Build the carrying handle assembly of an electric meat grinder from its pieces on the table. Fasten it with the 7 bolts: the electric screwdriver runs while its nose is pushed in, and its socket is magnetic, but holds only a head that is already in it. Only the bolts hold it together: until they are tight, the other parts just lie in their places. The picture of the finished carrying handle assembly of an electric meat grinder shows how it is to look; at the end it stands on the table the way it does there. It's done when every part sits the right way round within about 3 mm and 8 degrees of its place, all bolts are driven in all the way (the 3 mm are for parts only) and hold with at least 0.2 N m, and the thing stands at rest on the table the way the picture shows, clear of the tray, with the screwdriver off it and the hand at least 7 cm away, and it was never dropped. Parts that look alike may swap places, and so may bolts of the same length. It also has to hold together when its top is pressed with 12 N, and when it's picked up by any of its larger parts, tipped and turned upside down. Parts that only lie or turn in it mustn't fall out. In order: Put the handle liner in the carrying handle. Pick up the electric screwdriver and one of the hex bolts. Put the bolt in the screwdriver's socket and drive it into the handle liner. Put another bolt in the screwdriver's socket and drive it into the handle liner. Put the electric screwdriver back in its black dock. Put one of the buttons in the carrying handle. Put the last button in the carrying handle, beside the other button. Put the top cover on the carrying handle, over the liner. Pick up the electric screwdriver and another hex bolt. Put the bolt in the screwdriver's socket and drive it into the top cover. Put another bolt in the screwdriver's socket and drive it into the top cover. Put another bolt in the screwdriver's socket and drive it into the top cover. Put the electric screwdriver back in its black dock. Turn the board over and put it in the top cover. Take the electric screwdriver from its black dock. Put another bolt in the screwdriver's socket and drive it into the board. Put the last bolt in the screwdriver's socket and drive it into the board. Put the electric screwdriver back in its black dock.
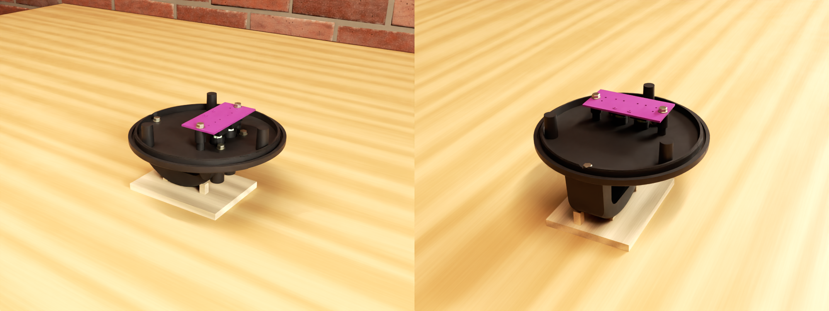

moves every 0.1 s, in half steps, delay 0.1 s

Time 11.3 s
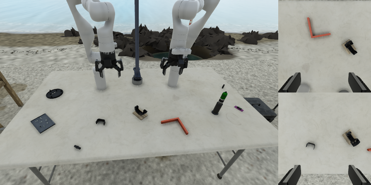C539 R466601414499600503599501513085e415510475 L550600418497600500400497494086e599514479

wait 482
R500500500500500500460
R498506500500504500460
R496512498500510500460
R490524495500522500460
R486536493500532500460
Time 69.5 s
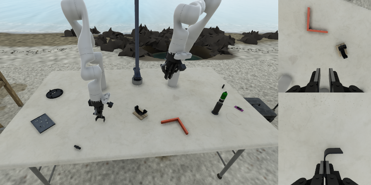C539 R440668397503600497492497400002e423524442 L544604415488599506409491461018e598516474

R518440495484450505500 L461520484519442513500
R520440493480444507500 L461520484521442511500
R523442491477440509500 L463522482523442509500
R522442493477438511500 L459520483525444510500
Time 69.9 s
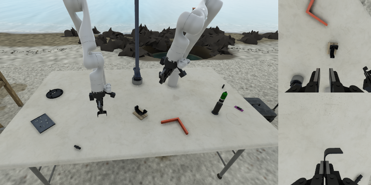C539 R446654397503599484530484406002e420517456 L535608412475596513435493424018e597520466

R522442493477438513500 L461520484527442510500
R522444493477440515500 L461522484530442508500
R520450493479446517500 L461520484532444506500
R516456493483456515500 L459522483534446506500
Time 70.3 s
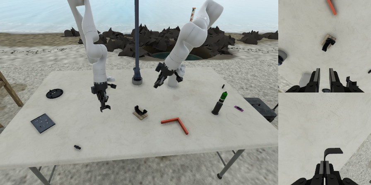C539 R452642396504595469570475433002e419511470 L526612409463591519474510404018e596524458

R514466497487466511500 L459520481536446504500
R508478499492478507500 L461520484538446502500
R504490498494488504500 L461520484540448502500
L461520482540450500500
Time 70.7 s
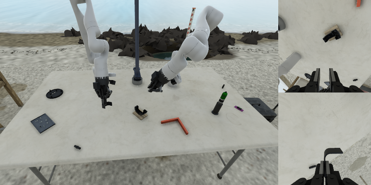C539 R455636396505592462585476453002e418509478 L517617405451583526513536408018e594531449

R500500500500498500500 L459522483544452499500
R500500500 L459520483544452499500
L461522484546454497500
L461520484548456497500
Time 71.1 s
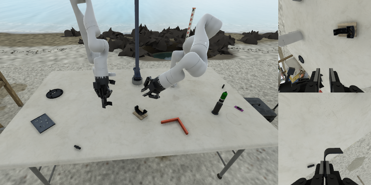C539 R455635396505592461586476454002e418509479 L508621402441574533543563435018e591538440

L461522484550458497500
L461522484550460495500
L461520484551464493500
L463518482551466493500
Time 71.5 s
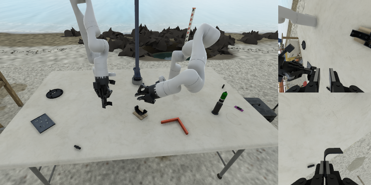C539 R455635396505592461586476454002e418509479 L498625397432561540560578484018e587550429

L463520484551468493500
L463518484553470493500
L463516486553472493500
L465518486553474491500
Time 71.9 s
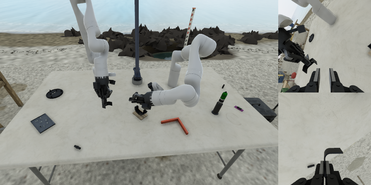C539 R455635396505592461586476454002e418509479 L490629394425548546563572529018e583562422

L463518486553476491500
L463520488551478491500
L463518490549482493500
L460516494542484495500
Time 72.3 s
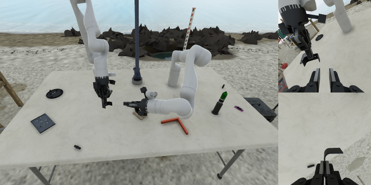C539 R455635396505592461586476454002e418509479 L482633391420535549560550563018e579573417

L458520501532488494500
L457516509520492497500
L461514514512496499500
L465512518
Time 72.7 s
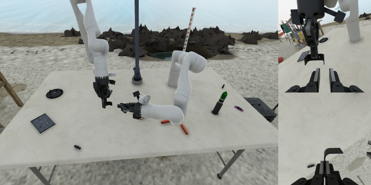C539 R455635396505592461586476454002e418509479 L474636392418528550557536574018e575578415

L473506514
L483502509
L490502507
hold
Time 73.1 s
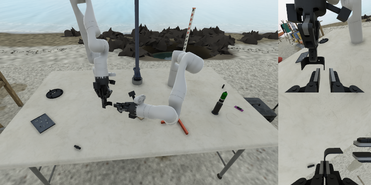C539 R455635396505592461586476454002e418509479 L469638394418528550557535574018e572579415

hold
hold
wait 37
L496502502
L490504505
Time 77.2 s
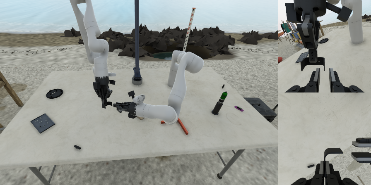C539 R455635396505592461586476454002e418509479 L469638395418528550557535574018e572579415

L481506509502500498500
L479506511
L479506513
L481506513
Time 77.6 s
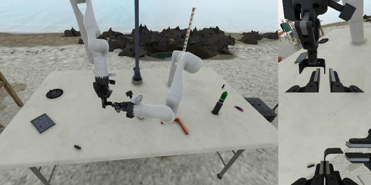C539 R455635396505592461586476454002e418509479 L466639396418528550557534575018e570579415

L485504511
L492502503
hold
hold
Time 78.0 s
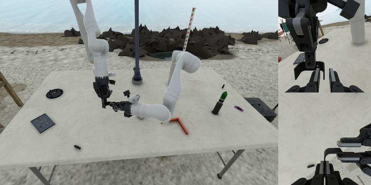C539 R455635396505592461586476454002e418509479 L462640398418528550557534575018e568579416

L500500500500500500482
hold
hold
hold
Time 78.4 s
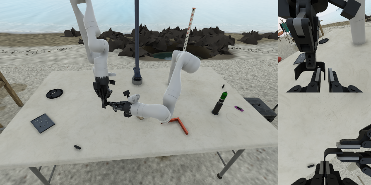C539 R455635396505592461586476454002e418509479 L462640398418528550557534574004e568579416

hold
hold
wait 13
R500500500500500502514
R500500500500500502506
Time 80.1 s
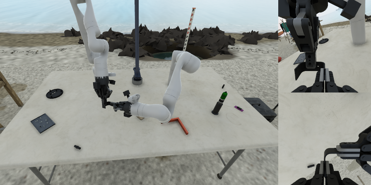C539 R455635396505592461586476454002e418509479 L462640398418528550557534574001e568579416

R500500500500500500500
hold
hold
hold
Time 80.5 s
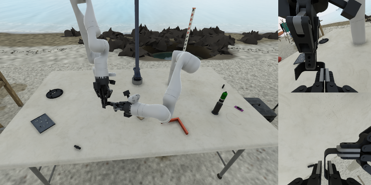C539 R455635396505592461586476454012e418509479 L462640398418528550557534575001e568579416

hold
R500496502
R500490504
R498480508
R495472512
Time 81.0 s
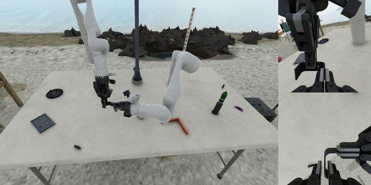C539 R455634397505592461586476454012e418509481 L462640398418528550557534574001e568579416

R483470515502502500500 L504500498
R467478514504502498500 L506500498498500500500
R447490509506504498500 L514500499490502497500
R430506504508506499500 L522502501482504495500
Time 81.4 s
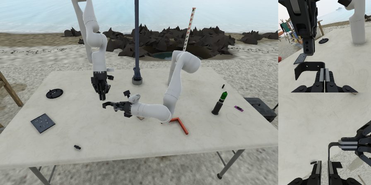C539 R449628400505592462585476453012e416508489 L463640398418529550558535574001e569578416

R414520501510508497500 L534504504470508494500
R404530498512510497500 L541508511458514491500
R398534494512510497500 L545510517449520487500
R398534494512510499500 L549514519443526482500
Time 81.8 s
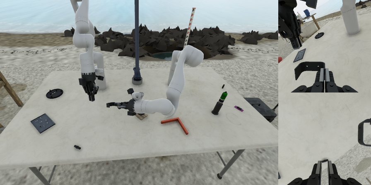C539 R431633399505595469581479446012e412508485 L471641399424545547565549559001e571565421

R396536496512510499500 L553518523441530482500
R398534494510510499500 L553516523441534480500
R398532494510510499500 L555516521443538478500
R398534496512510499500 L553514521445540479500
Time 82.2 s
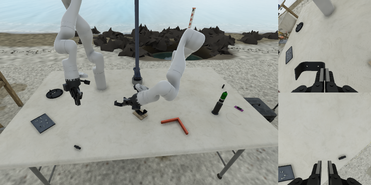C539 R408640397504597477577482439012e403511476 L482645404441572536581556518001e569547433

R398534496512510501500 L555516521449542477500
R398534496510512501500e455524455 L553514521454544473500
R398532494510510501500 L553514523458548471500
R398534496512510501500 L553514523460550469500
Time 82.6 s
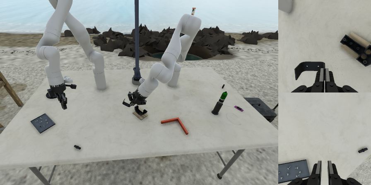C539 R386648396503599485572487432012e391516467 L494649409465591521587540471001e564534446

R398534494512510501500 L551516521464548470500
R398536494510510501500 L547516519468546470500
R398534494510512501500 L541524517476540472500
R400534496512510501500 L533530514481532477500
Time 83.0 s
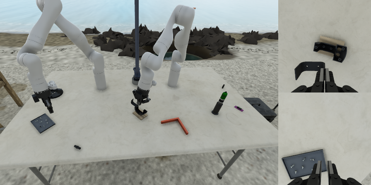C539 R366654394503600492567492427012e382522460 L504652413488599506578514438001e559529455

R406536494510510501500 L521534509489520483500
R414540495508510502500e458546459 L510532507495510490500
R434544496508506502500 L504526504498504496500
R454548495506504502500 L502518502
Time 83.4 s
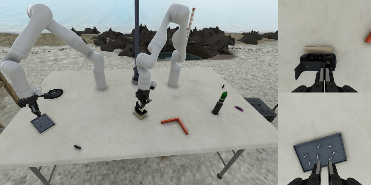C539 R344664393502600500561499421012e369535449 L510660415501600498566498425001e553529458

R472548498 L502508498
R486540499
R496528500500500500500
R500520500
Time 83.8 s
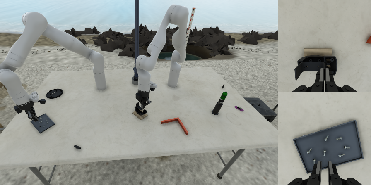C539 R339673392502600502560501420012e364541445 L510661415501600498566498425001e553530457

hold
R500502500 L498500500
R502502500
hold
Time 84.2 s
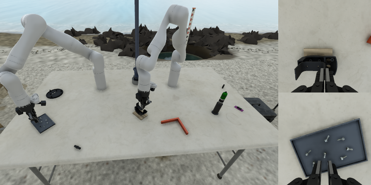C539 R338675392502600502560500420012e364541445 L510661415501600498566498425001e553529457

hold
hold
hold
hold
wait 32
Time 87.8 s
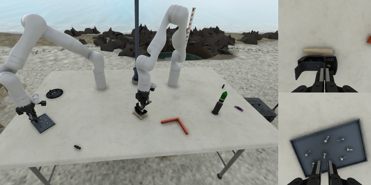C539 R339675392502600502560500420012e364541445 L510661415501600498566498425001e553530457

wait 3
L500502498
L498504498
L498508498502500500500
L498510498
L500510498
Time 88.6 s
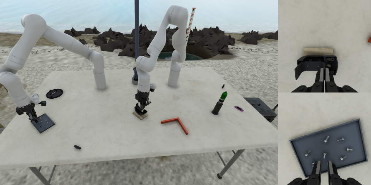C539 R339675392502600502560500420012e364541445 L510663414501600498566498425001e552531456

L500508500
L500506500
L500506500
hold
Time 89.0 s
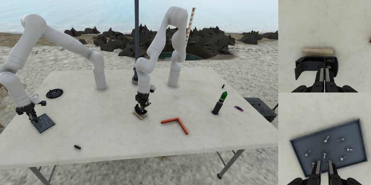C539 R339675392502600502560500420012e364541445 L509664414501600498566498425001e552531455

L500502500
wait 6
L500502500
L500504500
L500508502
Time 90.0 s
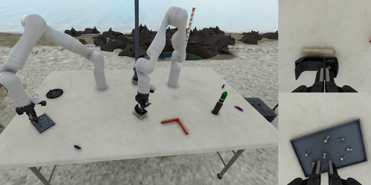C539 R339675392502600502560500420012e364541445 L509665414501600498566498425001e551532455

L500510500
L500512500
L500510500
L500510500
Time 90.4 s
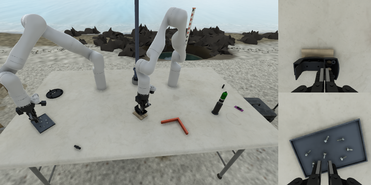C539 R339675392502600502560500420012e364541445 L509667414501600499566498425001e551533454

L500510500
L500512500
L500510500
L500510500
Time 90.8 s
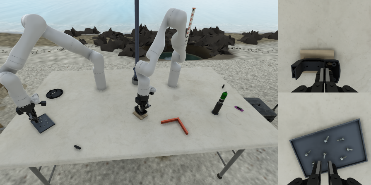C539 R339675392502600502560500420012e364541445 L509669414501600498566498425001e550533453

L500508500
L500506500
L500502500
L500502500
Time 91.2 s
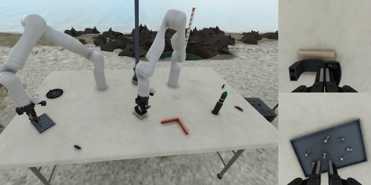C539 R339675392502600502560500420012e364541445 L509671414501600498566498425001e550534452

hold
hold
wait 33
L500500500500500500514
L500500500500500500504
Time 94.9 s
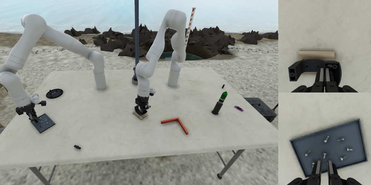C539 R339675392502600502560500420012e364541445 L509671414501600498566498425001e550534452

hold
L500496500
L500490500
L498480500
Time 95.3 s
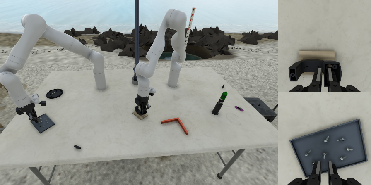C539 R339675392502600502560500420012e364541445 L510671414501600499566498425010e550534452

L502470500
L508458499
L520452499500502500540
L538452502500504500540
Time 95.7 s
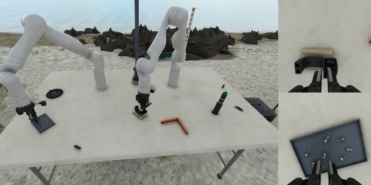C539 R339675392502600502560500420012e364541445 L511662414501600498566498425010e554530457

L556456505500506500540
L576462505500508500540
L588468505500510500521
L598474506502510500500
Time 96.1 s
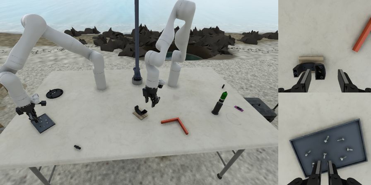C539 R339675392502600502560500420012e364541445 L527653415500600497561498421052e565522463

L600476508502510500500
L602476508500510500500
L602476508500510500500
L602476506500510498500
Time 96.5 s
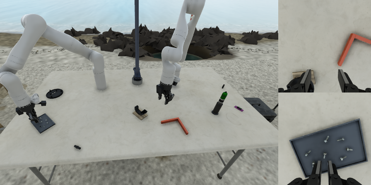C539 R339675392502600502560500420012e364541445 L549648417500600497555498416052e578517470

L602478508502510498500
L602476506500510500500
L604476506500510500500
L602474506500510500500
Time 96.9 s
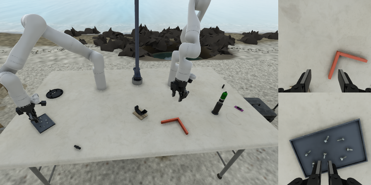C539 R339675392502600502560500420012e364541445 L571643419500600497548497412052e588513479

L604478508502508498500
L602476506500508498500
L602476506500510500500
L602478506500510500500
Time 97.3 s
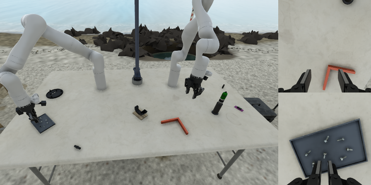C539 R339675392502600502560500420012e364541445 L593637421500600497541497409052e594512485

L602480508502510500500
L602478506500510498500
L604476506500510498500
L602476506500510500500
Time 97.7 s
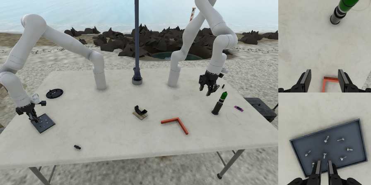C539 R339675392502600502560500420012e364541445 L612633422500600497535497406052e598512488

L602478506500510500500
L598480506500510498500
L592484506500508498500
L580494507502506500500
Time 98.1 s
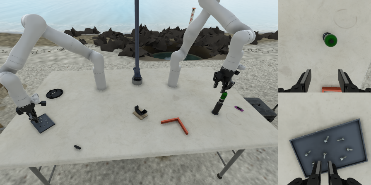C539 R339675392502600502560500420012e364541445 L634628424500600497528497404052e604513488

L566506506502506500500
L544514503
L528516500500502498500
L514516499
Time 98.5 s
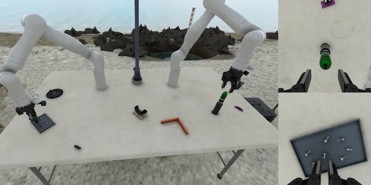C539 R339675392502600502560500420012e364541445 L646630425499600497524498403052e610515486

L504510500
L500506502
L500502500498500500500
hold
